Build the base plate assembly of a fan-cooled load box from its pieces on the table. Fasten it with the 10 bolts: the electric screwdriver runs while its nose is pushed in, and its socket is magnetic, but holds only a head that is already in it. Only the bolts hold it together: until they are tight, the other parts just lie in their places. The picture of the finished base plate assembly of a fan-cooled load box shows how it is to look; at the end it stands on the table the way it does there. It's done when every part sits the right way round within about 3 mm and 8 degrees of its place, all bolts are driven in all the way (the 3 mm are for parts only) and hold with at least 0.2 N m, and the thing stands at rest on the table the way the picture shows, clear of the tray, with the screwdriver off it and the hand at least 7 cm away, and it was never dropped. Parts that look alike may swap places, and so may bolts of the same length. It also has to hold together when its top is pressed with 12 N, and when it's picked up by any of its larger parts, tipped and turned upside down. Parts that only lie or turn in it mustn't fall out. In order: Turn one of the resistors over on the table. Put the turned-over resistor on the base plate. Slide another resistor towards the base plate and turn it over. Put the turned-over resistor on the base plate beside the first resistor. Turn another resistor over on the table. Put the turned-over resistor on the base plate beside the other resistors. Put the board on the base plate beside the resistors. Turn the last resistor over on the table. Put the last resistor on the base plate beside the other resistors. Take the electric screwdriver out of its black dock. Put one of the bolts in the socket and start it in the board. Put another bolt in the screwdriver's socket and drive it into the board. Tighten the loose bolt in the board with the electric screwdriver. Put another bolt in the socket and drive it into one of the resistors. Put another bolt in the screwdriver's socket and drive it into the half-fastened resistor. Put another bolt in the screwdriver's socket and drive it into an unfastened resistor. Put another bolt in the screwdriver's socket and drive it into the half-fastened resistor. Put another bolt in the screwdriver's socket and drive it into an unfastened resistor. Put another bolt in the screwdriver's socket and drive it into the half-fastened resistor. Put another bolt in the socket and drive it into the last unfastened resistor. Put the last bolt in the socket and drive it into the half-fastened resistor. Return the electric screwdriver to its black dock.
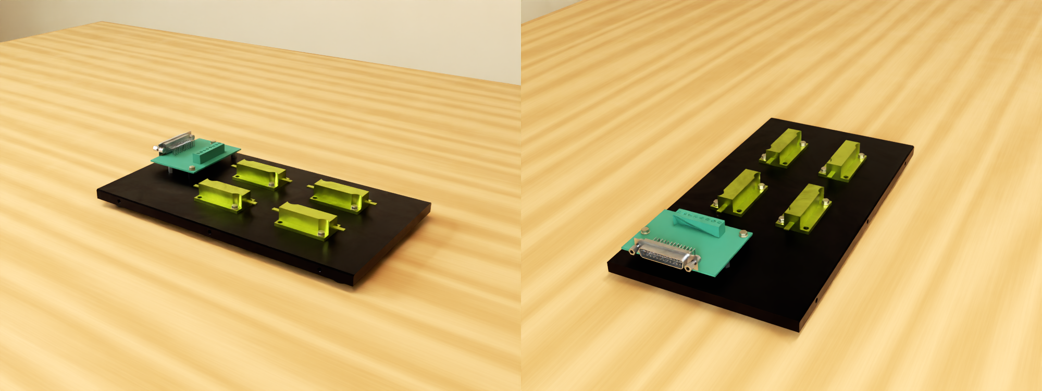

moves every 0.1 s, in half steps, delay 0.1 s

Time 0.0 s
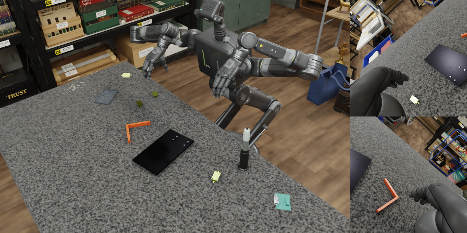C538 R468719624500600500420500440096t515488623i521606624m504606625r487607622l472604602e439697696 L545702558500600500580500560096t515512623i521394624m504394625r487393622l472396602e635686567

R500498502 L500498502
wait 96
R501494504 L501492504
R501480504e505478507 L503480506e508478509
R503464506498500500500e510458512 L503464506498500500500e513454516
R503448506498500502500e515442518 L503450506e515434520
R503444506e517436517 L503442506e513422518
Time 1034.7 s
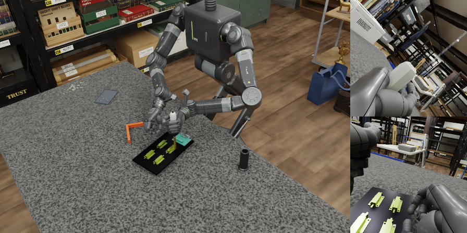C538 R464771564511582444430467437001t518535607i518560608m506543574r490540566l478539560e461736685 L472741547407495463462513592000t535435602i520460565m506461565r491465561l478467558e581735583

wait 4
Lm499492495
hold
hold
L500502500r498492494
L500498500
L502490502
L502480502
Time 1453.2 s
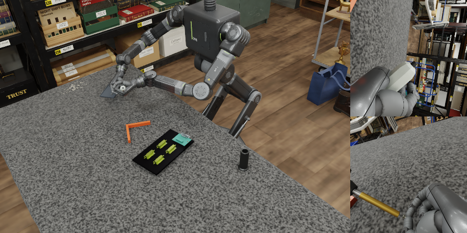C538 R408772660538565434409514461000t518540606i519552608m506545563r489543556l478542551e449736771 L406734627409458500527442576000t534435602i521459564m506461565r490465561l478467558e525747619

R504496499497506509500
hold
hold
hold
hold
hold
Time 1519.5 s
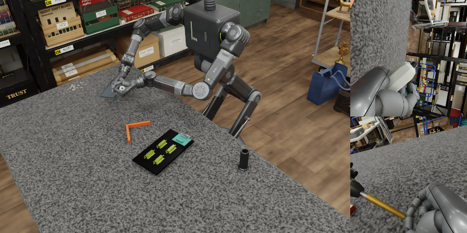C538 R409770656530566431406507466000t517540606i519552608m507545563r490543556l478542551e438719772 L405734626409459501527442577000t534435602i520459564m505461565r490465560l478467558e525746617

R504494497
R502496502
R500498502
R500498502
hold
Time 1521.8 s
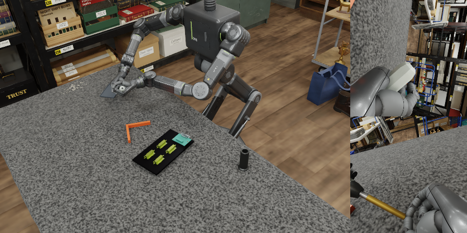C538 R408771657530565430406507466000t518539606i519552607m507545563r490543556l478542551e438719772 L405734627409458501528442577000t534435602i520459564m506461565r490465560l478467558e525746618

R499504508r500500502l501499502
R500506512m500500502 Lr499492495
R500508514t500502499m500499502r500499502l501499502
R502506512m500499502
R501504508t499502499r500499502
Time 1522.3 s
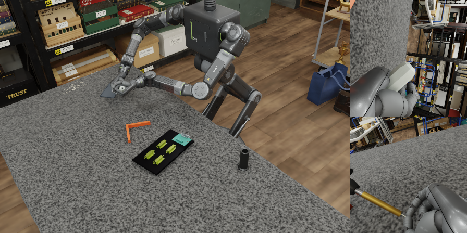C538 R408773660530565430406507466000t519540606i519551607m507544566r490542558l478540553e438718773 L405734627409458500528442576000t534435602i520459564m506461565r490465561l478467558e525746618

R501502504m500500502 L502496500502500500500
Rl500500501
hold
hold
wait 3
Lr500492494
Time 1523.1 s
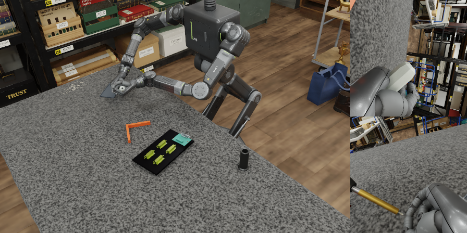C538 R408774661530565430406507466000t518540606i519551607m507544568r490541560l478540554e439718774 L405734627409458500528441576000t534435602i520459564m506461565r490465561l478467558e525746619

hold
Lm499492495
hold
Lr499492494
Li501493494
Ll501493492
hold
Lr498492494
Lm500492495
Ll500494492
hold
hold
hold
Ll500494492
hold
hold
Li500494493r499492495
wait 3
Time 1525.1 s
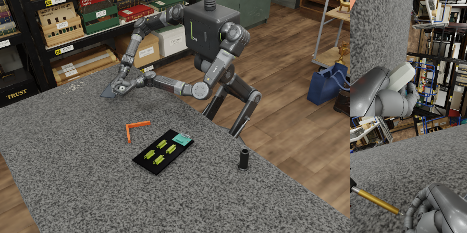C538 R408774661530565430406507466000t518540606i519551607m507544568r490541560l478540554e439718774 L405734627409458500528441576000t534435602i520459564m505461565r490465561l478467558e525746619

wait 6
Lr500492494
hold
hold
hold
hold
Lr499492494
Lm500492495
hold
Lr498492494
hold
hold
hold
hold
hold
Lr499492495
hold
hold
hold
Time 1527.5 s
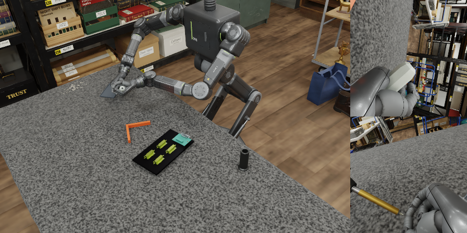C538 R408774661530565430406507466000t518540606i519551607m507544568r490541560l478540554e439718774 L405734627409458500528441576000t534435602i520459564m506461565r490465561l478467558e525746619

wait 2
Rt500501500i500499500m499500501r500500501l501500501
Rt500498500i500503500m499500502r500500502l500500502
Rt499495501i499507501m499501504r500499505l500500503
Ri499508500m500501504r500499505
Rm500500502r500499503
Rm500500502r500500502l500500501
hold
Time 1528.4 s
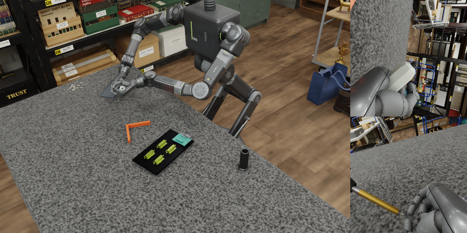C538 R408774661530565430406507466001t517536607i518558607m506544572r490540565l478540558e439718774 L405734627409458500528441576000t534435602i520459564m506461565r490465561l478467558e525746619

Rm500500502
Rl501499501
Rm500499501
L505492495
L508486487r500492494
Rl500500501 L517480467497498496500
L526476447491494493500e517492459
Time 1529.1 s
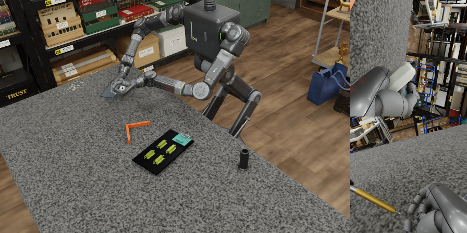C538 R407774661530565430406507466001t517535607i518559607m506543574r490540566l479539559e439718774 L406733625409458500527441576000t534435602i520459564m506461565r491465560l478467558e525746618

R504490499 L538476423486490490500
R502478500 L547476405482486487500
R509472480501498504500 L552474400479484485500r499492494e540484435
R520472450503496508500 L554470400477482484500
R529478418504492512500 L551472402477484484500r498492494
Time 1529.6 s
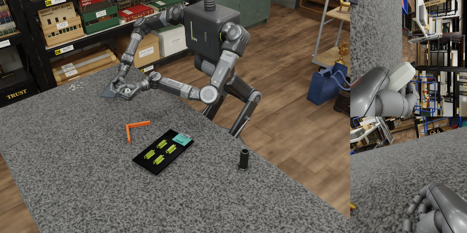C538 R408770658530566431406505465001t517535607i518559607m506543574r490540567l479539560e438717774 L416728604406467496513451586000t534435602i520459564m506461565r491465560l478467558e533744604

R530484400505490515500 L548474399477482484500e539474445
R532490391505490515500 L547476395477482486500
R534494391505490517500 L547480395477482486500e540468449
R535494393505490517500 L547486395477482484500
R535490393505490517500 L545484395475482484500
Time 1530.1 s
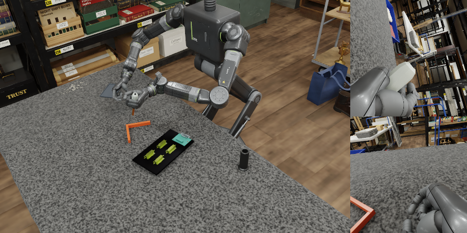C538 R416768633526572436410495457001t517535607i518559607m506543574r490540567l479539560e435728755 L427723578403479487494469595000t534435602i520459564m506461565r490465560l478467558e544737590

R535488393505490517500e497516397 L543488395477482484500
R538486398503490518500 L540490400477482484500
R538488400503490516500 L540492400477480484500e527470469
R538492400503490516500 L540496400477482482500
R535492397501488518500 L540504398477482482500r499492495
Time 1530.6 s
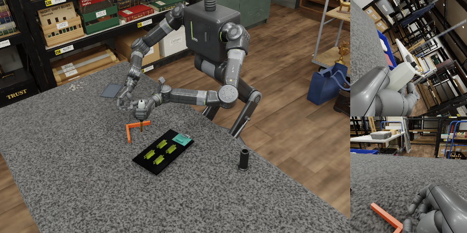C538 R425766606521578441416484449001t517535607i518559607m506543574r490540567l479539560e436733729 L438722551404488475476492597000t534435602i520459564m506461565r490465560l478467558e553730581

R535494397501490518500e521494397 L538512398477482482500m499492495
R535496397501490518500 L534524411479482485500
R537496394499490516500 L528536426482486489500
R536496399499490516500 L519544454488492492500
R531494408498492514500 L509542482495496495500e495506505
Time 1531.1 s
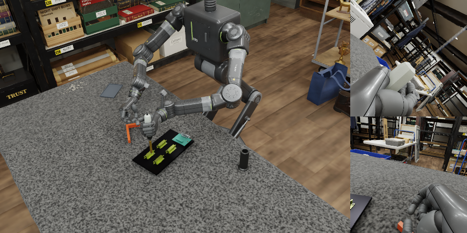C538 R434766579515581444424473441001t517535607i518559607m506543574r490540567l479539560e442731703 L446729527407494464463513592000t534435602i520459564m505461565r490465561l478467558e557727578

R523492429498494512500 L504530501
R515496455499496508500 L501516506
R505496479499498506500 L501506504
L499500504
hold
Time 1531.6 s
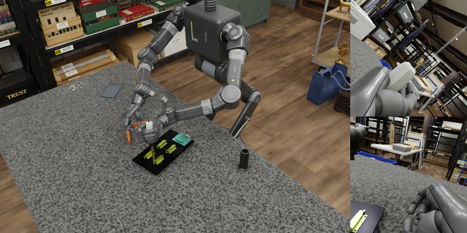C538 R438765565511582444430467437001t517535607i518559607m506543574r490540567l479539560e450728687 L447735526407495463462515591000t534435602i520459564m505461565r490465561l478467558e556729579

L501496504
hold
Lm500492495
hold
hold
Lr500492494
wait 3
